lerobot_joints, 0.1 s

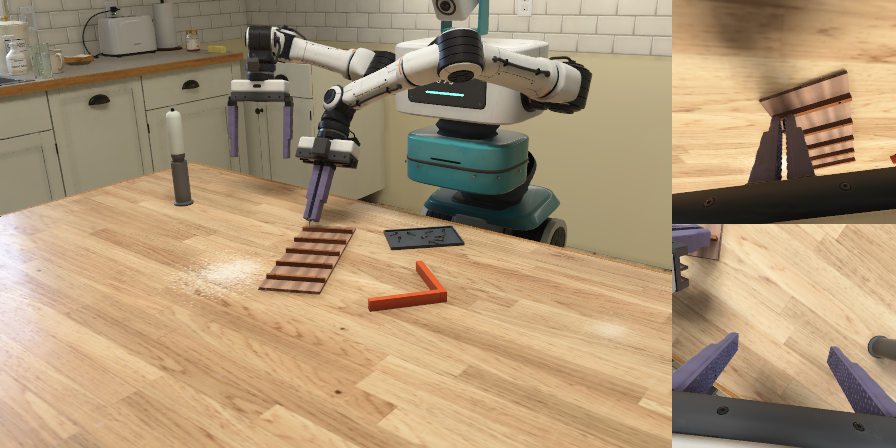R joints 136 73 -121 116 -76 83 13, 424 -328 889, 21 11 -97, 46 -89 0, 117. L joints 110 -16 -112 83 -100 78 -67, 492 -107 799, 55 13 -82, -23 97 0, 6. Torso joints 205. Base. Camera 1455 799 1275, -71 -62 -35, -65 76 -3
{"right_j1.pos": 136.2, "right_j2.pos": 73.2, "right_j3.pos": -121.1, "right_j4.pos": 116.0, "right_j5.pos": -76.0, "right_j6.pos": 83.4, "right_j7.pos": 13.1, "right_grip.pos": 92, "left_j1.pos": 110.0, "left_j2.pos": -15.6, "left_j3.pos": -112.2, "left_j4.pos": 82.9, "left_j5.pos": -99.7, "left_j6.pos": 77.8, "left_j7.pos": -66.6, "left_grip.pos": 5, "t1.pos": 205.0, "forward.pos": 0.0, "left.pos": 0.0, "turn_left.pos": 0.0}

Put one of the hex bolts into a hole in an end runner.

{"right_j1.pos": 136.2, "right_j2.pos": 73.2, "right_j3.pos": -121.1, "right_j4.pos": 116.0, "right_j5.pos": -76.0, "right_j6.pos": 83.4, "right_j7.pos": 13.0, "right_grip.pos": 92, "left_j1.pos": 109.7, "left_j2.pos": -15.7, "left_j3.pos": -112.5, "left_j4.pos": 82.9, "left_j5.pos": -99.9, "left_j6.pos": 77.6, "left_j7.pos": -66.3, "left_grip.pos": 4, "t1.pos": 205.0, "forward.pos": -0.3, "left.pos": 0.0, "turn_left.pos": 0.0}
